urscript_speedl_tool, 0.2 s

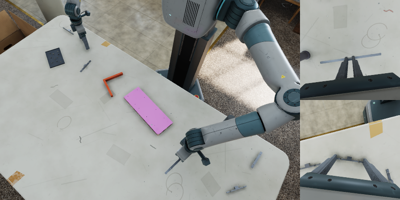R -432 1043 1010, 0 100 0, 51 0 -86, 107. L 198 984 220, 1 100 0, -75 0 -66, 17. Base. Camera 1056, 3 88 47, 100 -3 0

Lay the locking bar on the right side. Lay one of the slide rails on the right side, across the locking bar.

speedl(in_tool([-0.001, -0.001, 0.000, 0.00, 0.00, 0.00]), a=5) # right
rq_move(62) # right
speedl(in_tool([-0.218, -0.030, 0.001, 0.00, -0.03, -1.02]), a=5) # left
rq_move(255) # left
set_base([0.000, 0.000, 0.00])
